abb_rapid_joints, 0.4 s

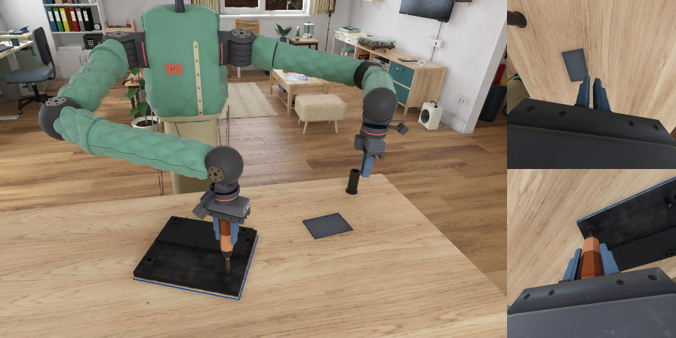R joints 82 14 -87 72 -98 88 -89, 906 76 188, 0 0 -100, -53 -85 0, 31. L joints 72 65 -68 97 83 -97 105, 784 506 262, 0 0 -100, 97 -26 0, 8. Torso joints 704. Base. Camera 1530 20 758, -84 17 -51, 19 98 1
T_ROB_R: MoveAbsJ [82.0,13.5,-86.8,71.9,-98.1,88.5,-89.4], vmax, fine, tool0;
T_ROB_R: g_MoveTo 31.4;
T_ROB_L: MoveAbsJ [72.1,64.7,-67.6,96.6,82.7,-96.5,104.9], vmax, fine, tool0;
T_ROB_L: g_MoveTo 7.8;
Set_torso [703.7];
Set_base [0.0,0.0,0.0];

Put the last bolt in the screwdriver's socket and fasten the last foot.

T_ROB_R: MoveAbsJ [81.9,13.5,-86.8,72.0,-98.3,88.2,-89.4], vmax, fine, tool0;
T_ROB_R: g_MoveTo 0.5;
T_ROB_L: g_MoveTo 8.9;
Set_base [0.0,0.1,0.0];
